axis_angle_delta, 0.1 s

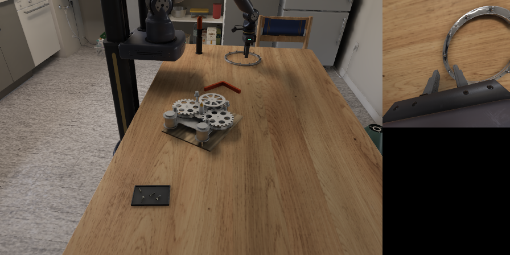R 515 231 834, -1 0 -100, -11 99 0, 36. Base. Camera 385 -1411 1439, -9 81 -57, 99 12 1

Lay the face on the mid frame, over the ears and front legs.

position: 0.0 0.4 0.1; rotation: -0.04 0.06 -1.00 0.5
base: 0.0 0.0 0.0
